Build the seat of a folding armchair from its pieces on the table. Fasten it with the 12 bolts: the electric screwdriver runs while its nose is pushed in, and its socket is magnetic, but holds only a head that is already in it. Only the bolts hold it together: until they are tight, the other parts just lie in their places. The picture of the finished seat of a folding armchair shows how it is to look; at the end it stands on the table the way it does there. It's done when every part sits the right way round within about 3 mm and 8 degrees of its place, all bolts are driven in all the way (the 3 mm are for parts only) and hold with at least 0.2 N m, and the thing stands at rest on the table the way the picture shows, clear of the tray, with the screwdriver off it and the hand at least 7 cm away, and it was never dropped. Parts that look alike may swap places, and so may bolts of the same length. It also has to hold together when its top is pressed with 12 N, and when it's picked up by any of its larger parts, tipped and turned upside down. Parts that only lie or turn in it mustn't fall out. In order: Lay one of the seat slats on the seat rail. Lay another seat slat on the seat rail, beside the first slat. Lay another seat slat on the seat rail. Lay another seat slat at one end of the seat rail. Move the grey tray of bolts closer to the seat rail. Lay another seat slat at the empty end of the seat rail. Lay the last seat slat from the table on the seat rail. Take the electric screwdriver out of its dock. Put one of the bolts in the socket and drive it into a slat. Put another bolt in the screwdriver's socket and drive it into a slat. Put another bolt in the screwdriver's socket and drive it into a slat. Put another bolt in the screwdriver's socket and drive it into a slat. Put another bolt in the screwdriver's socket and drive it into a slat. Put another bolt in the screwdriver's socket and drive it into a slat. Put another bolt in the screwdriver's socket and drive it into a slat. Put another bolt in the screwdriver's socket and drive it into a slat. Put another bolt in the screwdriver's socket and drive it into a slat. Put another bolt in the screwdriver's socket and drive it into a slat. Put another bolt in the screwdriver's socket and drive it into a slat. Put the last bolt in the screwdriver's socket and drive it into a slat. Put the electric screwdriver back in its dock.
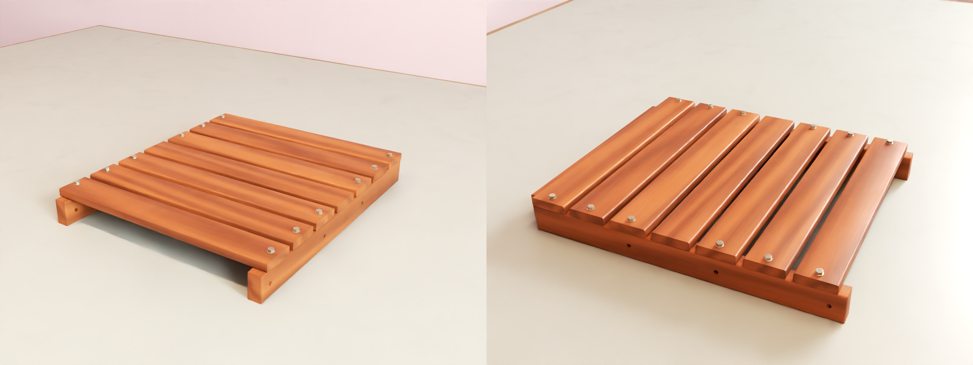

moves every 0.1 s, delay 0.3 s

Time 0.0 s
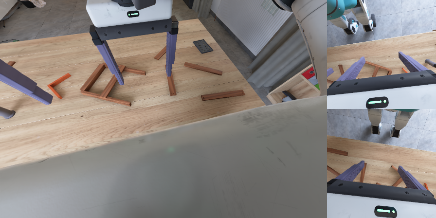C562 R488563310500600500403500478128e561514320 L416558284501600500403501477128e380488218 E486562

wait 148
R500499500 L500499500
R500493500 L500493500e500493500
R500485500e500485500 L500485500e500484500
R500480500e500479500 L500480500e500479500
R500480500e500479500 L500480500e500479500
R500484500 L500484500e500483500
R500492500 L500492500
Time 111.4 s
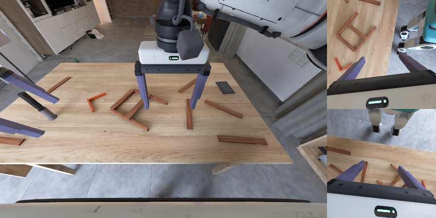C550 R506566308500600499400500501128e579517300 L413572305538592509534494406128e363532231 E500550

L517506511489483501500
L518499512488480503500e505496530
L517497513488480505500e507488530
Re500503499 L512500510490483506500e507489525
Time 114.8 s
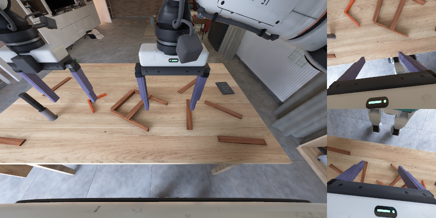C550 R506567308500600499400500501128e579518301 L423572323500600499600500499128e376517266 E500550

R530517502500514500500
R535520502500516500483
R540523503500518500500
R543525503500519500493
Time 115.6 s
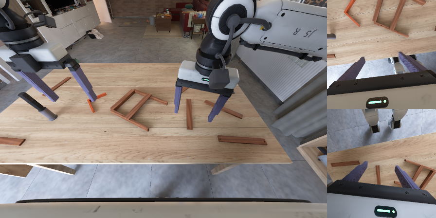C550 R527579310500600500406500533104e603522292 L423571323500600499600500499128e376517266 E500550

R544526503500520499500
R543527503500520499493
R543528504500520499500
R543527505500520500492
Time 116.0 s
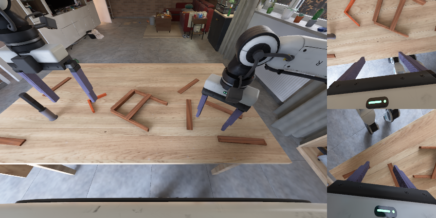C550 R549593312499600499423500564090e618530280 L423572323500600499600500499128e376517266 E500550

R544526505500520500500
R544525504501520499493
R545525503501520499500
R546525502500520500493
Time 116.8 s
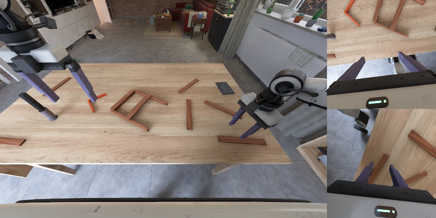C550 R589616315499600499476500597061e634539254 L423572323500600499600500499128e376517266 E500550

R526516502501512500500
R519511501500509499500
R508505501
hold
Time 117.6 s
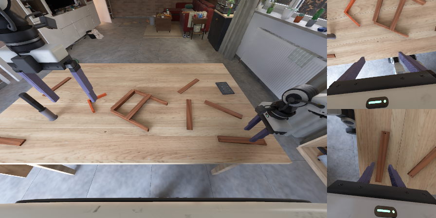C550 R611629316500600499510501599052e636541248 L423572323500600499600500499128e376517266 E500550

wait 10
R501500500500500500503
R504505499
R508512498500500500496
R513520498
R517527498
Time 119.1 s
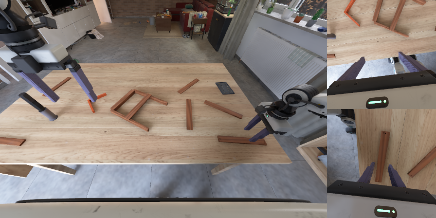C550 R611629316500600500510500600052e636541248 L423572323500600499600500499128e376517266 E500550

R513526498e499501503
R506520499
R501512501
R500508500
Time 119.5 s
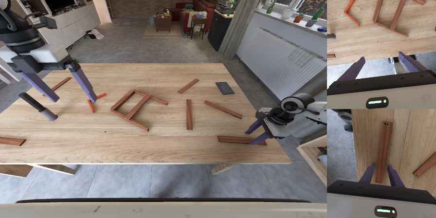C550 R617639315500600499510501600048e636543247 L423572323500600499600500499128e376517266 E500550

R501504500
R501503500
R500502500
R500502500
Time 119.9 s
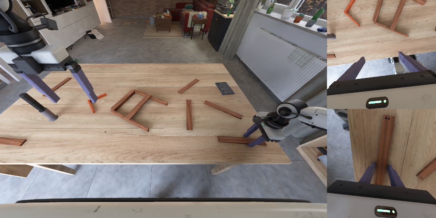C550 R618645315500600499510501600048e636544249 L423572323500600499600500499128e376517266 E500550

hold
R500501500
R499501500500500501460
R500501500500500500460
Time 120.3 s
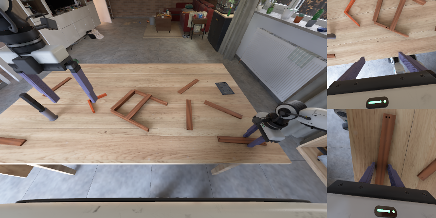C550 R618646315500600499510501600048e636544250 L423572323500600499600500499128e376517266 E500550

R500500500500500500460
hold
R500500500500500500465
hold
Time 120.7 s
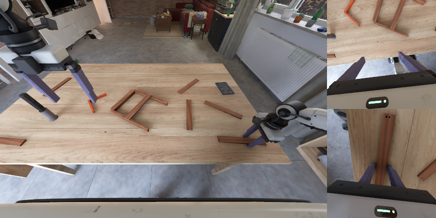C550 R618646315500600500510500600044e635544250 L423572323500600499600500499128e376517266 E500550

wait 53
R500496500 L504501499500501498500
R500489500 L512503499498503494500
R498480501500501501500 L524507498495507487500
R493473501500502503500 L538511497493511479500
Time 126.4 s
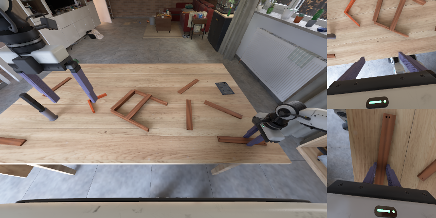C550 R618646315500600499510501600035e635544250 L424572323501600499600499499128e376517266 E500550

R483472502499504506500 L547511497492512473500
R467477504498508511500 L550509497491511469500
R455483505497511515500 L552506499492509467490
R449485506496512517500 L552501502494506465500
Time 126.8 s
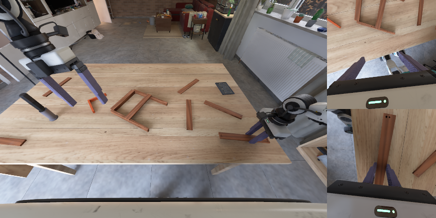C550 R615637315496600500512500599035e636542247 L437576321524596489596475487128e376520268 E500550

R448485506496513518500 L548497505495502466460
R450484506496513518500 L541495509497498469500
R451483506495512517500e497500509 L537493512498495472460e503521505
R452481506494512517500 L534492516497493473470
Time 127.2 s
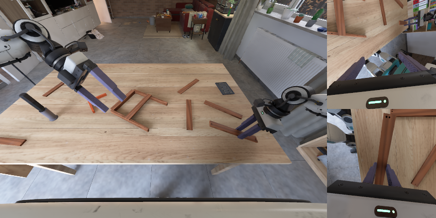C550 R596629318474597498527510596035e636542249 L459577321565571473569430483122e378530273 E500550

R453479506492512518500 L532492521497489473481
R453478505491512518500 L532491527497485473500
R453476505491512517500 L528491528497484475500
R453475506490511517500e496502511 L520494524497486481500
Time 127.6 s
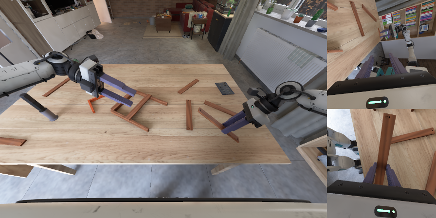C550 R574621321449586498541527587035e634543253 L476575327590536477534407491052e380540276 E500550

R453474506489511518500 L512497517498490488500e503516500
R454471506487511518500 L505498508499495494500
R455470505486510517500
R456471505485509517500
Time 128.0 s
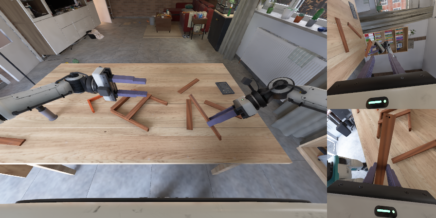C550 R553609324428569497545551574035e632543258 L486570338600503496503400500052e382552277 E500550

R456470506484509517500
R457470507483509518500
R459469507483508518500
R460468509481507517500
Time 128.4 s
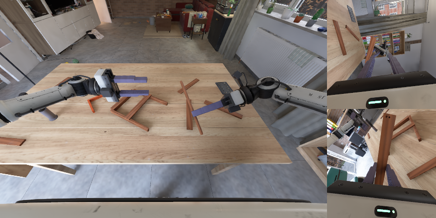C550 R533597326412547496538576552035e629546264 L487570339600500499500400501052e382554277 E500550

R462467510480507517500
R464469509481506517500
R469473507484505515500
R477481505488503510500
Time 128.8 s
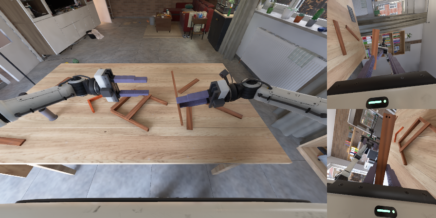C550 R514583330402521497519595524035e624551271 L487570339600500499500400501052e382554277 E500550

R486488503492502506500
hold
hold
hold
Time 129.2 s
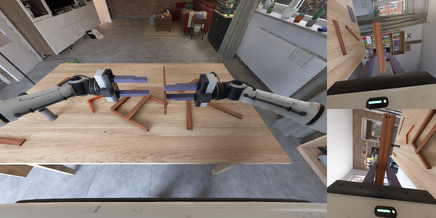C550 R502573333400501501501600501035e619557276 L487570339600500499500400501052e382554277 E500550

hold
hold
R500500500
hold
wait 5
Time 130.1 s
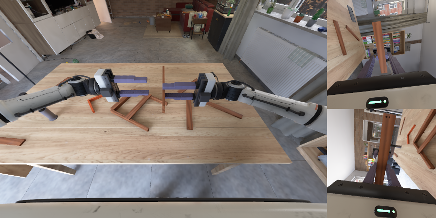C550 R501572333400500501500600500035e618557276 L487570339600500499500400501052e382554277 E500550

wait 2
L501500500500500500503
L506501501
L513501502500500500496
L522501503
L528500503
L525500502
L518500501500500500500
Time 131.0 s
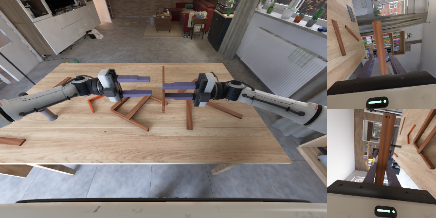C550 R501572333400500501500600500035e618557277 L491570340600500499500400501055e384554278 E500550

L511500501
L507500501
L505501501
L503501500
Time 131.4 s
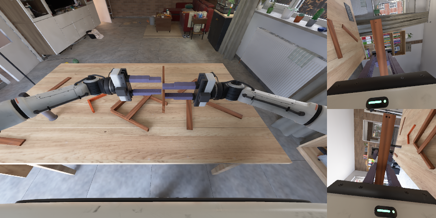C550 R501572333400500501500600500035e618557277 L501570341600500498500400501048e388556283 E500550

L502500500
L502500499
hold
L501500500
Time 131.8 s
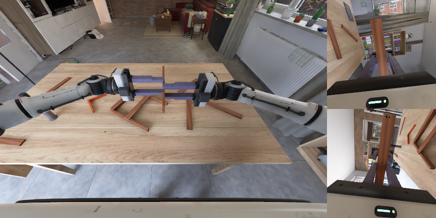C550 R501572333400500501500600500035e618557277 L503571341600500498500400501048e390557284 E500550

L501500501500500500460
L500500500500500500460
L500500500500500500460
L500500500500500500465
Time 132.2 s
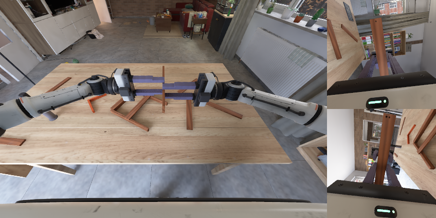C550 R501572333400500501500600500035e618557277 L503571341600500498500400501048e390557284 E500550

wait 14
R500500500500500501517
hold
hold
hold
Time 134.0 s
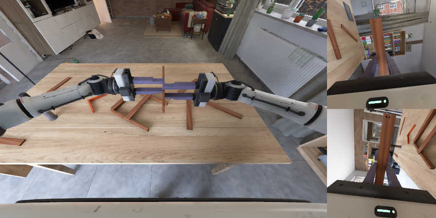C550 R501572333400500501500600500035e618557277 L504571341600500498500400501035e390557284 E500550

hold
R500500500500500500500 L500500500
hold
R504500500
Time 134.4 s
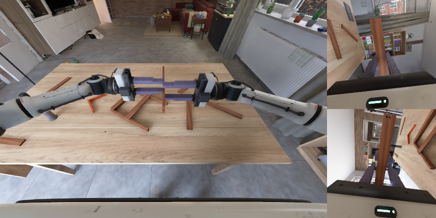C550 R501572333400500501500600500052e618558277 L504571341600500498500400501035e390557284 E500550

R509500499
R517500500
R525500500
R530501500e512492488
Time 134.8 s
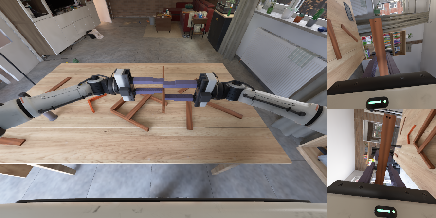C550 R502572333400500501500600500052e618557276 L504571341600500498500400501035e390557284 E500550

R530501500
R524500501
R516500500
R509500500
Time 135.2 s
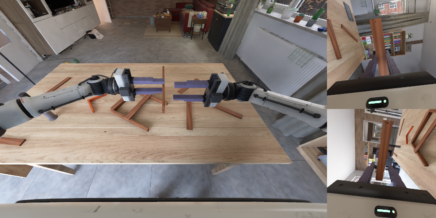C550 R512572332400500502500600500052e623555272 L504571341600500498500400501035e390557284 E500550

hold
hold
hold
hold
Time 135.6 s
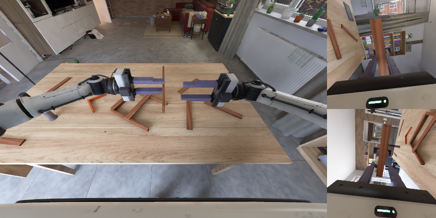C550 R520572333400500502500600500052e625554269 L504571341600500498500400501035e390557284 E500550

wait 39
R502506500500498496500
R503514501500496492500
R502527503500492485500
R500540504499489477500
R502547508498489472500
